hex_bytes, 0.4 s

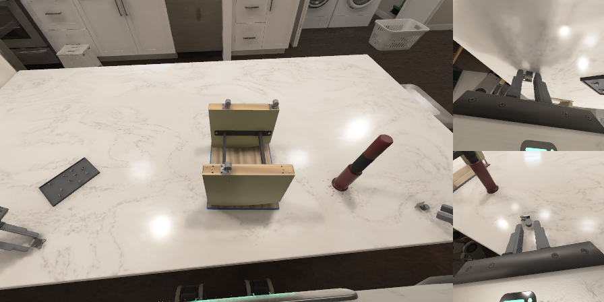R 593 513 178, -53 50 68, 79 0 62, 22. L -508 529 110, 67 74 -9, 14 -1 99, 22. Base. Head -4 53. Camera 1306, 0 80 60, 100 0 0

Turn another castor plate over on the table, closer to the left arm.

800800800800800800CC07FE802804800800800EA6800800800800800
